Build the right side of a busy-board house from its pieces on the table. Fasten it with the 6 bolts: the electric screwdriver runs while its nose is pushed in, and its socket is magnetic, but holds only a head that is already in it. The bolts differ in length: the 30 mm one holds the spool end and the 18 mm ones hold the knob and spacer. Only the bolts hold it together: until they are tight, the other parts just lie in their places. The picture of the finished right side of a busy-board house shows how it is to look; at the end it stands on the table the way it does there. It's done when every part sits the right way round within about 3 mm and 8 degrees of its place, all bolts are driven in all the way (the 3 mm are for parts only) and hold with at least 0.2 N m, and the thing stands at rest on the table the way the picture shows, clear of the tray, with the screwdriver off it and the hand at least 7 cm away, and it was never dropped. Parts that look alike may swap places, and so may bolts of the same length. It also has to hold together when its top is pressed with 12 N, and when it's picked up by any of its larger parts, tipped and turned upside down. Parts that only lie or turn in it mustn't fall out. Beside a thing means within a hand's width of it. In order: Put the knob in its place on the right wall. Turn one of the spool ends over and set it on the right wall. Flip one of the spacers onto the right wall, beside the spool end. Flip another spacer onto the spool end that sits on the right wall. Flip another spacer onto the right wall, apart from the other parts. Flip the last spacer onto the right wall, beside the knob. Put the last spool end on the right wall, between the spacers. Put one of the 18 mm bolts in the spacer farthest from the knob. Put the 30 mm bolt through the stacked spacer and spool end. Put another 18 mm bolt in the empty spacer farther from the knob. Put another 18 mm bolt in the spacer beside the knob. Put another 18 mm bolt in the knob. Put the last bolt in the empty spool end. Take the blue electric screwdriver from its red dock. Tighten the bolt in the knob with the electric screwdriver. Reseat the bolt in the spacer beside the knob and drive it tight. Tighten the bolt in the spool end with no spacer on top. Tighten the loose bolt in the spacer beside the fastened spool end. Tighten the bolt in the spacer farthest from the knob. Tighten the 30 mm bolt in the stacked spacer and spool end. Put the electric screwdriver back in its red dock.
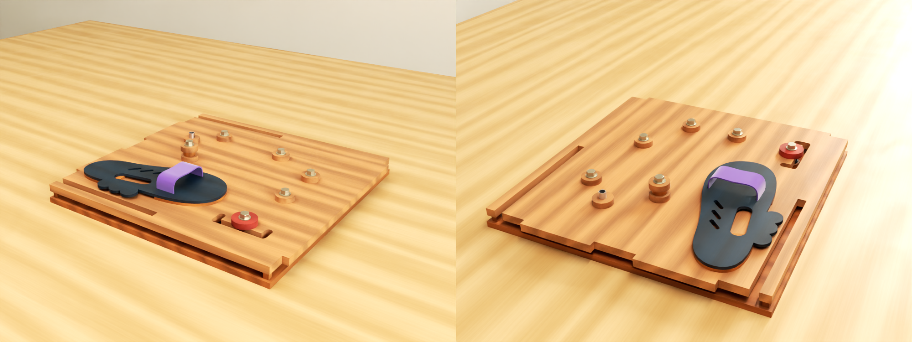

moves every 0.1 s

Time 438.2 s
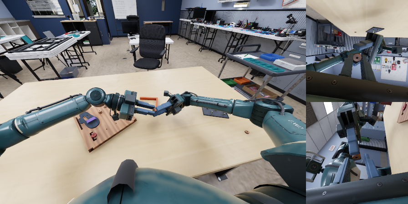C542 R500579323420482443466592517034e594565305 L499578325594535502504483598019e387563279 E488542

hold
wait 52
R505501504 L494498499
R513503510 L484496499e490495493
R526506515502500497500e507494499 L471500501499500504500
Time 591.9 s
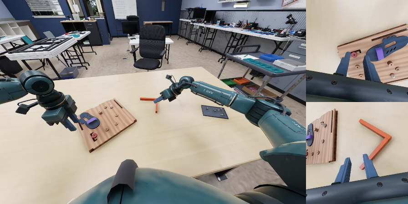C542 R506606371435574518561536571030e592565306 L412595320500600501482499598032e368533259 E488542

R550501500487511490500
R551501500488512490500
R551501500489512490500
R550501500489512490500
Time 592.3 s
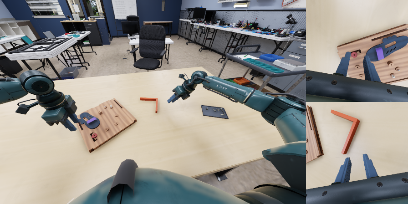C542 R528607370449585515577537552030e600560302 L412595320500600501482499598032e368533259 E488542

R550502500490512490500
R549502500491513490500e512487493
R550502500491513490500
R552502500491513490500
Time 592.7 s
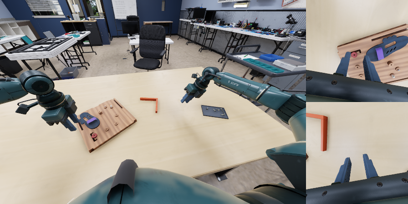C542 R551608370464593510590531530030e606555298 L412595320500600501482499598032e368533259 E488542

R554502500492514489500
R554502500493514489500
R555502501494514490500
R555501501495513490500
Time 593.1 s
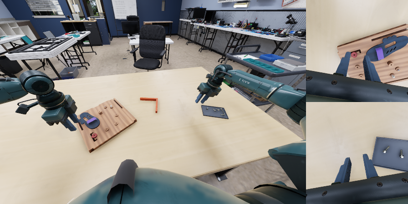C542 R575608369480598506598519507030e609552295 L412595320500600501482499598032e368533259 E488542

R556500501496512490500
R557501501496512491500
R557503500496511491500
R554505500497509492500
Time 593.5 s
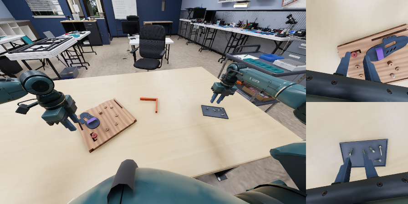C542 R599609369494600502599506489030e611550293 L412595320500600501482499598032e368533259 E488542

R547508500499508494500
R538511500499506495500
R522513500
R508513500
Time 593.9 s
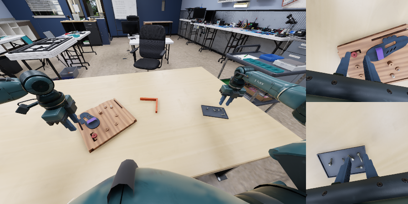C542 R613614368500600500598500482030e611551293 L412595320500600501482499598032e368533259 E488542

hold
hold
hold
hold
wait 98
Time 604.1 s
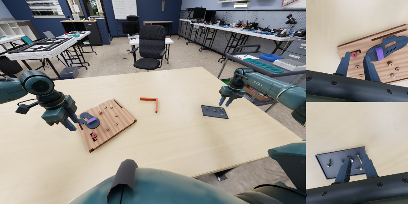C542 R613615368500600500598500483030e611551293 L412595320500600501482499598032e368533259 E488542

R500501500499500500486
R500505500496497500500
R500510500493493500500
R501512500491490500500
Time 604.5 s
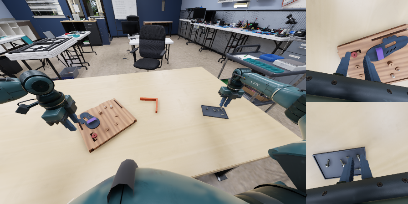C542 R613617368500600496599500486016e608553297 L412595320500600501482499598032e368533259 E488542

R501512499490489501500
R500512499493492501500
R500511500
R501508500
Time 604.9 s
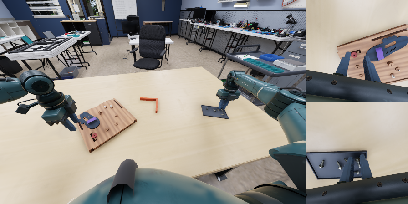C542 R613622368499599485600500499016e600555303 L412595320500600501482499598032e368533259 E488542

hold
R500501500
R500501500500500500484
hold
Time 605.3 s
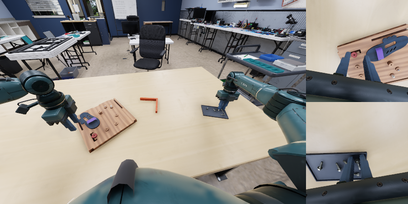C542 R613624368499599485600500499012e600556304 L412595320500600501482499598032e368533259 E488542

hold
hold
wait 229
R500499500
R500491500
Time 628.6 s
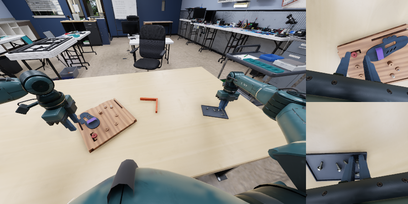C542 R613623368499599485600500499011e600556304 L412595320500600501482499598032e368533259 E488542

R499480499
R494467498500498502500
R485459498501496504500
R470463498501495506500
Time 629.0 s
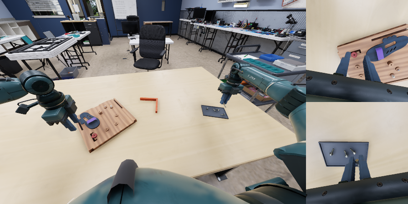C542 R608608368496599486600504503011e604550301 L412595320500600501482499598032e368533259 E488542

R457476497501494507500
R450488497501493509500
R448495497502492510500e501499499
R446499497503491510500
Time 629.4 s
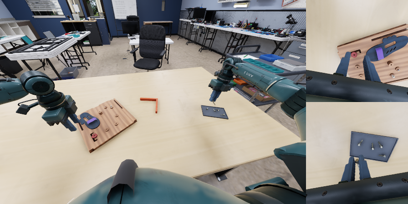C542 R586604367485598488598516514011e606550299 L412596320500600501482499598032e368534259 E488542

R445501497503491511500
R444501497504490512500
R444499496505490512500
R443497496506490512500
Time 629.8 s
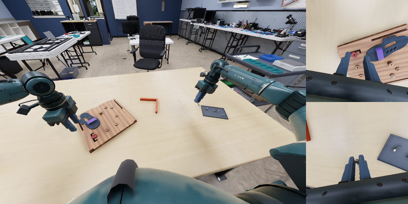C542 R562604366471595492590530530011e605552300 L412596320500600501482499598032e368534259 E488542

R444496497506489512500
R444497497507489513500
R444497497507489513500
R446497497508489513500e491507507
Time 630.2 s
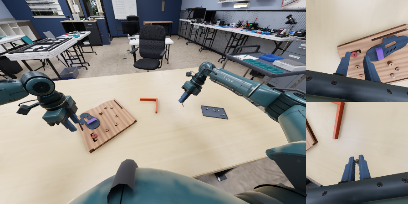C542 R537602365455589495577542548011e601556302 L412596320500600501482499598032e368534259 E488542

R448496498509490513500
R449496498510490512500
R448496497510490512500
R446496497511491512500
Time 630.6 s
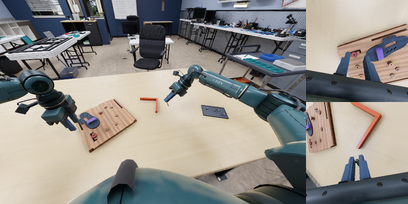C542 R515600364440580500560545566011e596559306 L412595320500600501482499598032e368533259 E488542

R445495497511491512500
R446496497512491512500
R447497498512492512500
R447497497512493512500
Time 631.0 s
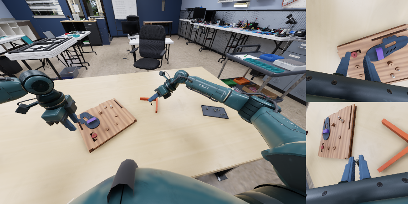C542 R491598364427568505543541580011e587565309 L412595320500600501482499598032e368533259 E488542

R446497497513493511500
R447496497513493511500
R447497497513494511500
R448497498513495510500
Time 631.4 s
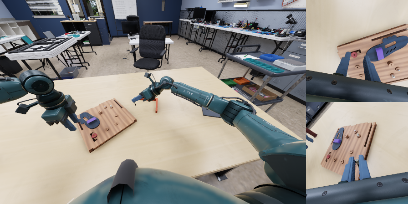C542 R470597363417555509530531590011e575572313 L412595320500600501482499598032e368533259 E488542

R449498497512496509500
R448498497512496509500
R447498497512497509500
R448497497512498508500
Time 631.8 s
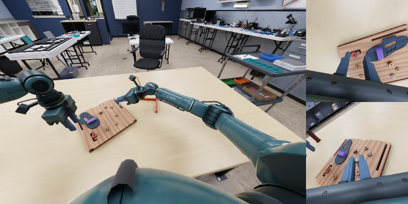C542 R445595362409540513520515597011e559577314 L412595320500600501482499598032e368533259 E488542

R448497496511498507500
R448500496510498506500
R450504496509498505500
R458513496508499505500
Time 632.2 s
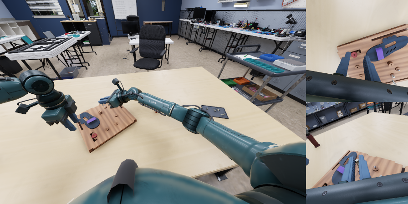C542 R422596361406530515516502599011e539580312 L412595320500600501482499598032e368533259 E488542

R472522498506500504500
R486523500
R495518500
R499510500
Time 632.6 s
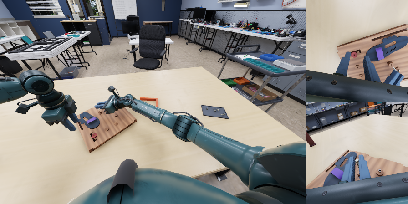C542 R416604360405527516516499599011e528584306 L412595320500600501482499598032e368533259 E488542

R500505500
hold
R500500500
hold
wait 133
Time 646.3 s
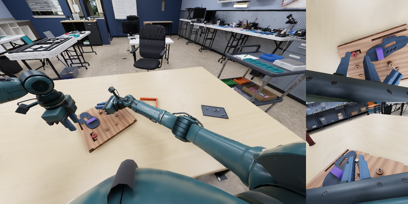C542 R417605360405527516516499599011e528584306 L412595320500600501482499598032e368533259 E488542

R501502499
R501503499
R501504499
R500503500
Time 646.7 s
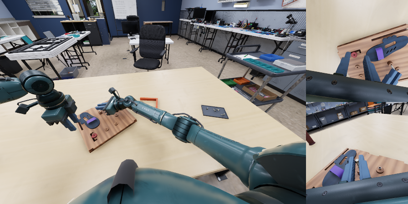C542 R417606360405527516516499599011e528584306 L412595320500600501482499598032e368533259 E488542

R500502500
R499501500
R499502500
R498501500
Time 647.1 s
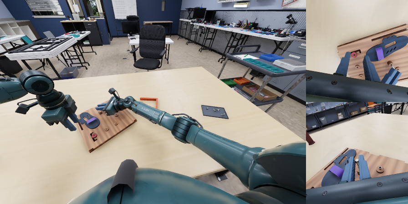C542 R417607360405527516516499599011e527585305 L412595320500600501482499598032e368533259 E488542

R499501500
hold
R500501501
R499501500
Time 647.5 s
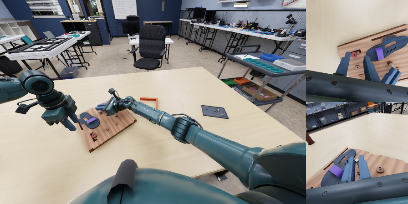C542 R416607360405527516516499599011e527585305 L412595320500600501482499598032e368533259 E488542

R499500499
R500500498
R501500500
R501501501
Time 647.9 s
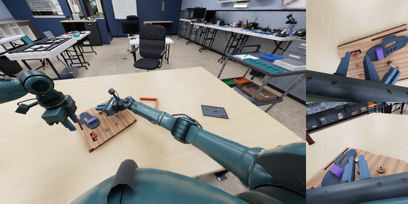C542 R416607360405527516516499599011e527585305 L412595320500600501482499598032e368533259 E488542

hold
hold
R499500500
hold
hold
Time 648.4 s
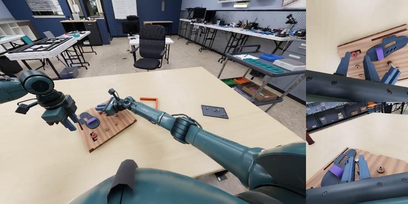C542 R416607360405527516516499599011e526585305 L412595320500600501482499598032e368533259 E488542

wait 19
R501501500
R501502500
R501503501
R500502500
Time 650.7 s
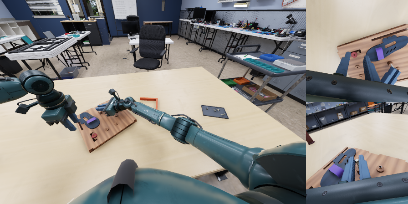C542 R416608360405527516516499599011e526585305 L412595320500600501482499598032e368533259 E488542

R500502500
R500502500
R500503500
hold
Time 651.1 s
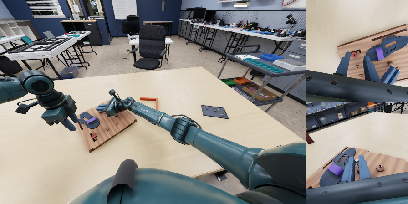C542 R416609360405527516516499599011e526585304 L412595320500600501482499598032e368533259 E488542

R499502500
hold
R500501500
R500502500
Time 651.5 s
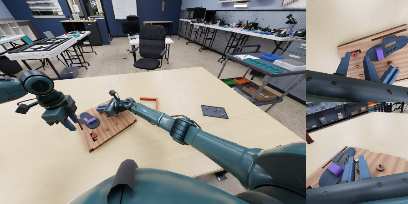C542 R416610360405527516516499599011e526585304 L412595320500600501482499598032e368533259 E488542

hold
R500501500
R500501501
R500502501
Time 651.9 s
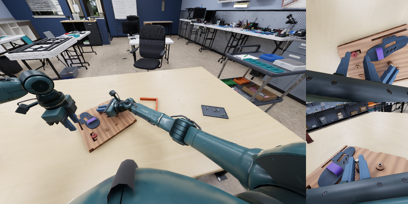C542 R416610360405527516516499599011e525585304 L412595320500600501482499598032e368533259 E488542

R500502500
hold
R501501500
hold
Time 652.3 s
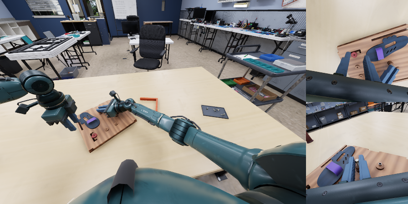C542 R416611360405527516516499599011e525586304 L412595320500600501482499598032e368533259 E488542

R500501501
hold
R500501500
R500502499
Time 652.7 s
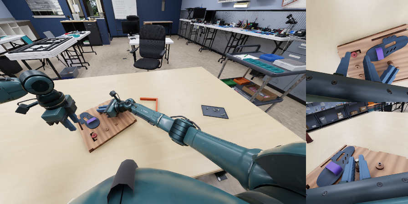C542 R416611361405527516516499599011e525586304 L412595320500600501482499598032e368533259 E488542

R500503499
R500503500
hold
hold
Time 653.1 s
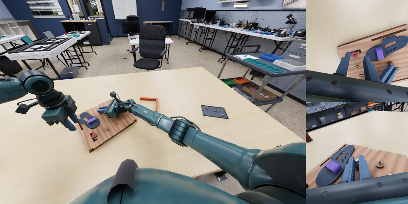C542 R416612360405527516516499599011e524586303 L412595320500600501482499598032e368533259 E488542

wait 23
R499500500
hold
hold
R500501500
hold
hold
hold
hold
hold
R500501500500500500515
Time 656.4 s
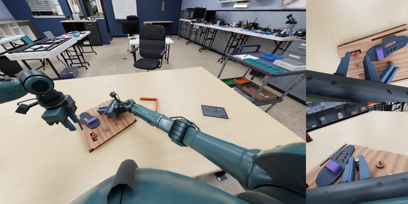C542 R416613360405527516516499599011e524586303 L412595320500600501482499598032e368533259 E488542

R500501500500500500513
hold
hold
hold
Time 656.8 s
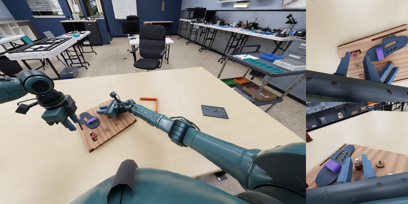C542 R416613360405527516516499599024e524586303 L412595320500600501482499598032e368533259 E488542

hold
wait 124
R500499500
R502492500
R506484501500500500506
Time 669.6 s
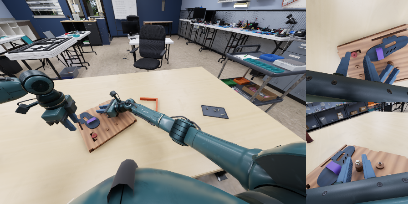C542 R417611360405527516516499599024e525586304 L412595320500600501482499598032e368533259 E488542

R520479500497501499500
R535477499492502498500
R547485498487504497500
R550494498484505497500
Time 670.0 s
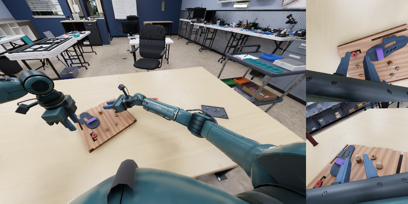C542 R433603360407532516521512597030e544584310 L412595320500600501482499598032e368533259 E488542

R552500499482506496500
R552502500480506495500
R553503501479508495500
R555504501477509495500
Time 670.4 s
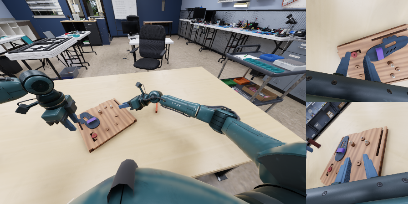C542 R456604359411543516533538586030e566580311 L412595320500600501482499598032e368533259 E488542

R555503501476511494500
R554502501476512493500
R555502500475514493500
R555502499475515493500
